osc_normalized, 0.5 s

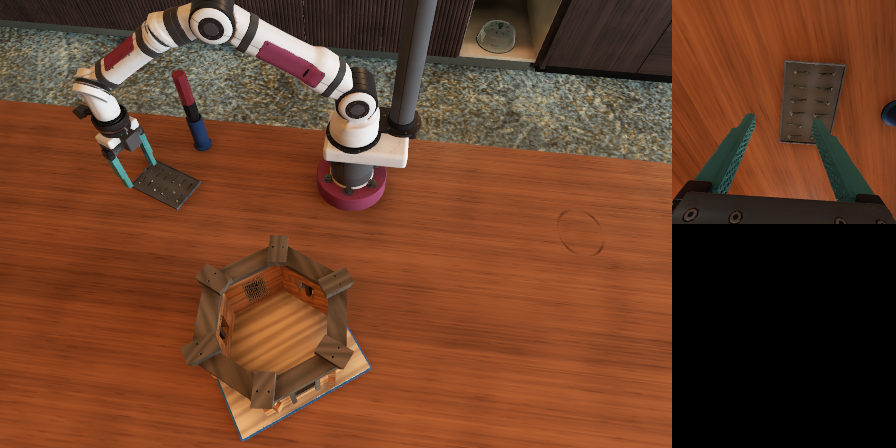R 99 -479 96, 3 1 -100, -92 39 -2, 66. Camera 707 46 936, -53 -6 -85, -12 99 0

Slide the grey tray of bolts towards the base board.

[-0.355, -0.311, -0.268, -0.207, 0.118, 0.024, -0.65]
